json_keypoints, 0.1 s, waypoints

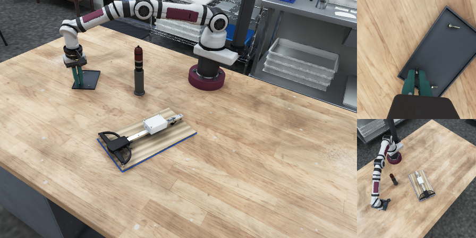R 375 -431 775, -3 -5 -100, -89 47 0, 6. Camera 1030 378 1448, -68 -33 -66, -50 86 8
{"arm": {"points": [378.4, -425.6, 895.3, 387.0, -437.4, 775.4, 363.8, -425.2, 775.4]}}

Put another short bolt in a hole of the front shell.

{"arm": {"points": [378.5, -425.5, 895.3, 385.7, -436.7, 775.4, 365.1, -425.8, 775.4]}}
